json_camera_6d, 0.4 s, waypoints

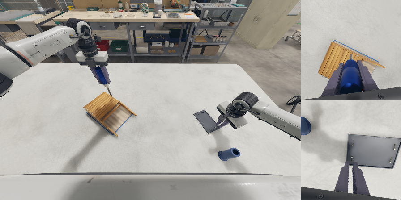R 421 150 609, 18 56 81, -31 -75 58, 10. L -266 -108 580, 0 61 79, 100 1 -1, 37. Base. Head 0 52. Camera 610, 0 -62 -79
{"right": {"position": [0.421, 0.150, 0.609], "rotation": [-0.933, 0.357, -0.043, -0.313, -0.749, 0.583], "gripper": 0.010}, "left": {"position": [-0.266, -0.108, 0.580], "rotation": [0.009, -0.790, 0.613, 1.000, 0.007, -0.005], "gripper": 0.037}, "base": [0.000, 0.000, 0.000], "head": [0.002, 0.907]}

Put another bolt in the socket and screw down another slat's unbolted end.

{"right": {"position": [0.422, 0.150, 0.609], "rotation": [-0.933, 0.356, -0.043, -0.313, -0.750, 0.583], "gripper": 0.010}, "left": {"position": [-0.266, -0.111, 0.582], "rotation": [0.009, -0.790, 0.612, 1.000, 0.008, -0.005], "gripper": 0.000}, "base": [0.000, 0.000, 0.000], "head": [0.003, 0.909]}
